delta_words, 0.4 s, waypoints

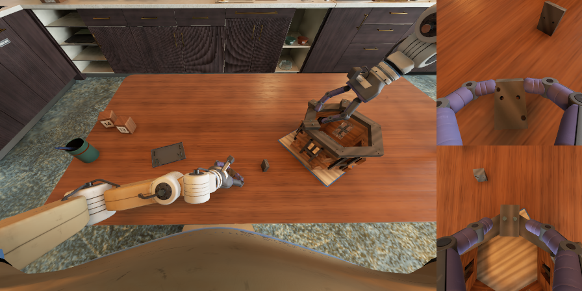R 359 350 376, -49 87 0, -1 0 100, 42, tips 0 -30 146, 0 29 147. L 59 533 247, 49 71 51, 72 0 -69, 28, tips 0 23 130, 0 -22 130. Base. Head 0 55. Camera 580, 0 82 57, 100 0 0

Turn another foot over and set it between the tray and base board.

R left 59 up 42 near 38 tipaway 5 cw 9 tipleft 22 open 3t500498500i500502500 L left 2 up 56 tipaway 5 cw 7 tipright 23 close 15t500492497i500513494 B500500500 E500500
